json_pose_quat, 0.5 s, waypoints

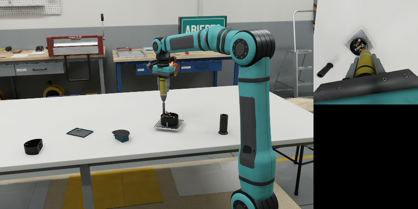R 628 246 205, 1 -1 -100, 77 64 0, 36. Camera -814 509 607, 94 -15 -32, -16 -99 -2
{"arm": {"position": [0.628, 0.246, 0.205], "rotation": [0.004, 0.423, 0.906, -0.002], "gripper": 0.036}}

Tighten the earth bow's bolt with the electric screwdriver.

{"arm": {"position": [0.627, 0.245, 0.201], "rotation": [0.002, 0.423, 0.906, 0.000], "gripper": 0.026}}
